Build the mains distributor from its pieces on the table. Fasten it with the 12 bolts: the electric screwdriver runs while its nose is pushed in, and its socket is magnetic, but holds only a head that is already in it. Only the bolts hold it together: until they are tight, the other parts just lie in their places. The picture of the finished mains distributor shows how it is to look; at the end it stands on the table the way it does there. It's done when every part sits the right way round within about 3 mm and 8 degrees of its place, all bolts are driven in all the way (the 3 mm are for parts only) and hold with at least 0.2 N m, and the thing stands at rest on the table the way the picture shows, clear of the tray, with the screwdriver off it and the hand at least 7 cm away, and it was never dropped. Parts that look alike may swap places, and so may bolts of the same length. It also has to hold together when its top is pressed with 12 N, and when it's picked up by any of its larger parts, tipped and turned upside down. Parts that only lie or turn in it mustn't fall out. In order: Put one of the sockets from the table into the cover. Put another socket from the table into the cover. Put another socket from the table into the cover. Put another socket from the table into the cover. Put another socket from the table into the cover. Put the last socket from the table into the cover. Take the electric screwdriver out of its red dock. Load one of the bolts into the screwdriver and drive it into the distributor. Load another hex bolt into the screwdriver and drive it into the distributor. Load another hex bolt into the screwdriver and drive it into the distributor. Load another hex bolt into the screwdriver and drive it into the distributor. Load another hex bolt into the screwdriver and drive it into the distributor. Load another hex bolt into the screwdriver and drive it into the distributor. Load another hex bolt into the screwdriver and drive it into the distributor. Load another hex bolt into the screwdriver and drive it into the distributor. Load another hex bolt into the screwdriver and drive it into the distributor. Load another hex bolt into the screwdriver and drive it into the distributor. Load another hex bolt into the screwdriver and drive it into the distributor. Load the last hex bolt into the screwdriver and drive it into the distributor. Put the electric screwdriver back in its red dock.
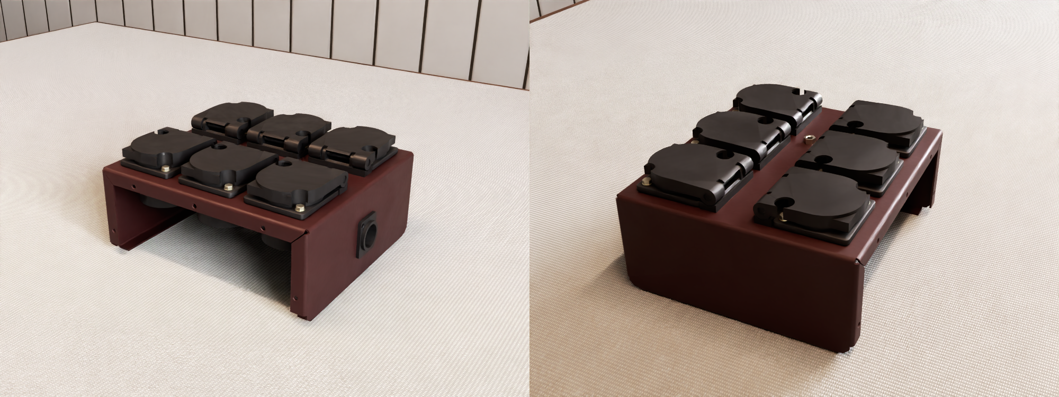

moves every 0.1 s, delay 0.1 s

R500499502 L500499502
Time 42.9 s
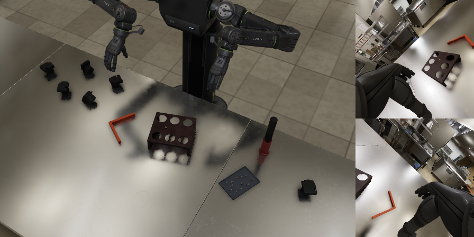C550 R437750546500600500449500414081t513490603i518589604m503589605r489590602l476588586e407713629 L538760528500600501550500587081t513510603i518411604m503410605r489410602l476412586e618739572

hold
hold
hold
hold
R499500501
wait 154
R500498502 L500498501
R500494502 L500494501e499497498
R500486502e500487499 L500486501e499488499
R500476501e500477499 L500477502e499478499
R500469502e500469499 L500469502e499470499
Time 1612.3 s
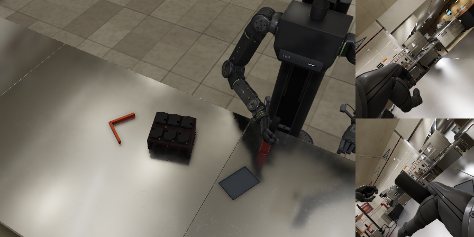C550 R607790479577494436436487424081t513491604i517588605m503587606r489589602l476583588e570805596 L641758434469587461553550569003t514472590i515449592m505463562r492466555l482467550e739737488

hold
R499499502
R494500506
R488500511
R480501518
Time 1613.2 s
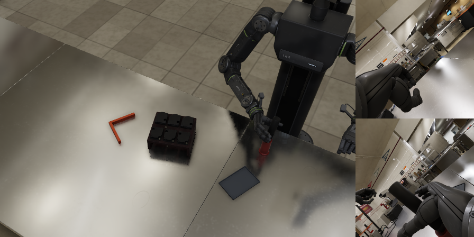C550 R599790485576494436436487425081t513490603i517589604m503590605r489590602l477586587e565803603 L641758434469587461553550569003t514472590i515449592m505463562r492466555l482467550e739737488

R468487526
R473487523
R480489518499500499500
R489493511
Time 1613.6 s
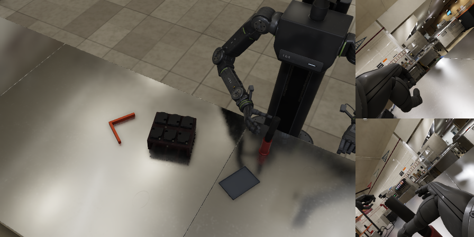C550 R589787493576494436436487425081t513490603i517589604m503590605r489590602l476586587e558798612 L641758434469587461553550569003t514472590i515449592m505463562r492466555l482467550e739737488

hold
hold
hold
hold
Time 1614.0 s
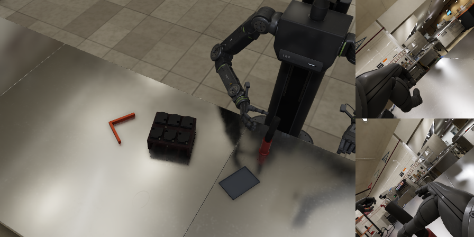C550 R586785496576494436435487425081t513490603i517589604m503590605r489590602l476586587e556796615 L641758434469587461553550569003t514472590i515449592m505463562r492466555l482467550e739737488

hold
hold
hold
hold
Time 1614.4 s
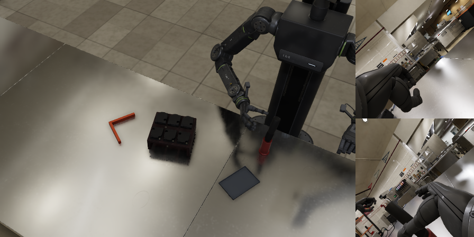C550 R586785496576493436435487425081t513490603i517589604m503590605r489590602l476587587e556796615 L641758434469587461553550569003t514472590i515449592m505463562r492466555l482467550e739737488

hold
hold
hold
hold
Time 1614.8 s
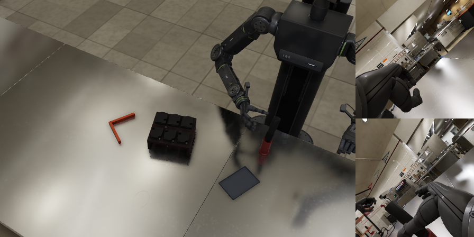C550 R586785496576493436435487425081t513490603i517589604m503590605r489590602l476587586e556796615 L641758434469587461553550569003t514472590i515449592m505463562r492466555l482467550e739737488

done
